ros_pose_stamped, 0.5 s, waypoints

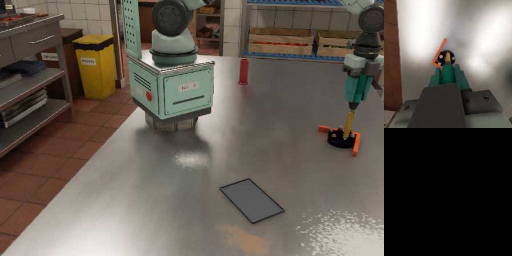R 366 -468 937, 0 1 -100, -95 32 0, 33. Camera -540 -1012 1318, 47 76 -46, 85 -53 0
pose: {position: {x: 0.3655, y: -0.4682, z: 0.9370}, orientation: {x: -0.584, y: 0.812, z: 0.002, w: 0.002}}
gripper: {position: 0.0329}

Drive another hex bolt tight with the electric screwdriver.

pose: {position: {x: 0.3656, y: -0.4642, z: 0.9338}, orientation: {x: -0.584, y: 0.812, z: 0.000, w: 0.001}}
gripper: {position: 0.0229}
